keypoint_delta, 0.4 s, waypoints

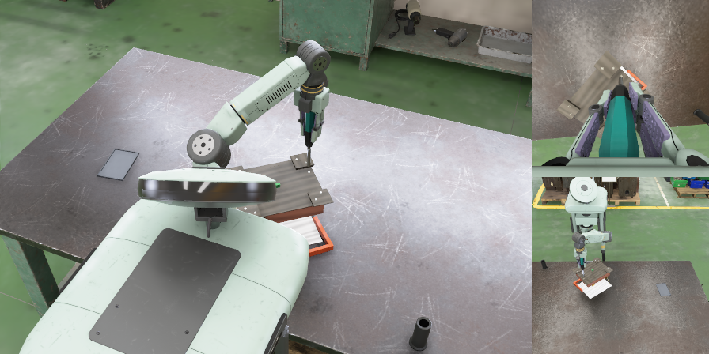R 112 1104 1352, 0 100 0, 86 0 -51, 27. Base. Camera 1448, -1 69 73, 100 1 0

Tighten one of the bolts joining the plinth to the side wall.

R497500501536501497463501504 B500500500
